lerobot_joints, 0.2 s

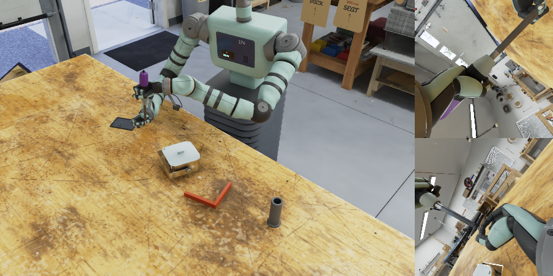R joints 14 28 -19 95 -3 16 124, 544 -151 149, 36 89 27, 93 -37 0, 0, tips 15 33 90, 16 43 91, 5 37 59. L joints 67 18 -47 91 27 -30 -41, 598 -145 310, 95 -29 -7, 29 96 -7, 0, tips 30 -54 86, 16 -30 60, 4 -28 59. Torso joints 227. Base. Camera 1424 748 1026, -65 -45 -61, -56 83 0
{"right_j1.pos": 14.5, "right_j2.pos": 28.4, "right_j3.pos": -19.5, "right_j4.pos": 94.9, "right_j5.pos": -3.5, "right_j6.pos": 15.6, "right_j7.pos": 124.0, "right_grip.pos": 0, "right_thumb_x.pos": 15.1, "right_thumb_y.pos": 33.2, "right_thumb_z.pos": 90.0, "right_index_x.pos": 16.0, "right_index_y.pos": 43.1, "right_index_z.pos": 91.3, "right_middle_x.pos": 5.2, "right_middle_y.pos": 36.7, "right_middle_z.pos": 59.4, "left_j1.pos": 66.6, "left_j2.pos": 17.6, "left_j3.pos": -46.6, "left_j4.pos": 90.6, "left_j5.pos": 27.0, "left_j6.pos": -30.4, "left_j7.pos": -41.1, "left_grip.pos": 0, "left_thumb_x.pos": 30.1, "left_thumb_y.pos": -54.2, "left_thumb_z.pos": 86.1, "left_index_x.pos": 16.3, "left_index_y.pos": -29.6, "left_index_z.pos": 59.9, "left_middle_x.pos": 4.3, "left_middle_y.pos": -28.5, "left_middle_z.pos": 59.3, "t1.pos": 227.4, "forward.pos": 0.0, "left.pos": 0.0, "turn_left.pos": 0.0}

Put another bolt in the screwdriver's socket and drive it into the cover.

{"right_j1.pos": 14.4, "right_j2.pos": 28.4, "right_j3.pos": -19.5, "right_j4.pos": 94.9, "right_j5.pos": -3.5, "right_j6.pos": 15.6, "right_j7.pos": 124.0, "right_grip.pos": 0, "right_thumb_x.pos": 15.2, "right_thumb_y.pos": 34.2, "right_thumb_z.pos": 89.5, "right_index_x.pos": 15.8, "right_index_y.pos": 42.1, "right_index_z.pos": 91.5, "right_middle_x.pos": 5.1, "right_middle_y.pos": 36.7, "right_middle_z.pos": 59.8, "left_j1.pos": 64.9, "left_j2.pos": 15.9, "left_j3.pos": -45.2, "left_j4.pos": 91.1, "left_j5.pos": 24.8, "left_j6.pos": -32.9, "left_j7.pos": -40.0, "left_grip.pos": 0, "left_thumb_x.pos": 27.9, "left_thumb_y.pos": -63.8, "left_thumb_z.pos": 79.6, "left_index_x.pos": 18.4, "left_index_y.pos": -38.8, "left_index_z.pos": 43.1, "left_middle_x.pos": 4.1, "left_middle_y.pos": -37.5, "left_middle_z.pos": 47.4, "t1.pos": 227.5, "forward.pos": 0.0, "left.pos": 0.2, "turn_left.pos": 0.0}
